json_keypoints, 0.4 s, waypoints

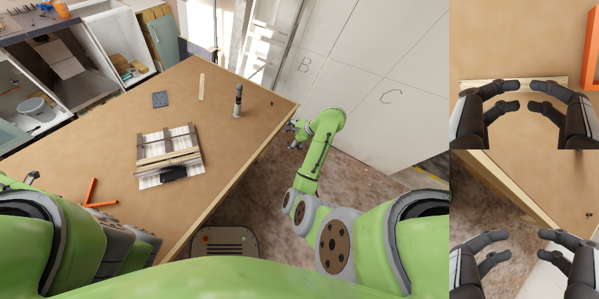R 561 -321 830, 40 14 -91, 92 -2 40, 42, tips 18 -29 131, 18 29 131, -18 28 130, -18 -28 130. L 237 692 817, 0 22 -98, 2 -98 -22, 13, tips 18 15 130, 18 -14 129, -18 -14 128, -18 13 128. Base. Head 0 58. Camera 102 1 1447, 53 0 -85, 0 -100 0
{"right": {"points": [513.5, -337.8, 939.0, 533.0, -320.0, 817.9, 589.4, -321.2, 842.5], "thumb": [18.4, -29.0, 130.7], "index": [18.4, 28.5, 130.7], "middle": [-18.4, 28.4, 130.3], "ring": [-18.4, -28.5, 130.4]}, "left": {"points": [236.7, 665.7, 934.5, 237.1, 675.9, 813.9, 236.5, 707.8, 821.0], "thumb": [18.4, 15.2, 129.5], "index": [18.4, -13.5, 128.5], "middle": [-18.4, -13.8, 128.5], "ring": [-18.4, 13.4, 128.5]}, "base": [0.0, 0.0, 0.000], "head": [0.000, 1.011]}

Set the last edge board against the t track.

{"right": {"points": [513.4, -338.1, 938.8, 532.7, -320.1, 817.7, 589.5, -321.4, 842.4], "thumb": [18.4, -29.2, 130.9], "middle": [-18.4, 28.6, 130.4], "ring": [-18.4, -28.9, 130.3]}, "left": {"points": [232.6, 689.6, 942.3, 222.9, 694.8, 821.2, 248.5, 725.0, 827.0], "thumb": [18.4, 17.7, 131.2], "index": [18.4, -18.3, 130.8], "middle": [-18.4, -18.2, 130.7], "ring": [-18.4, 18.1, 130.7]}}
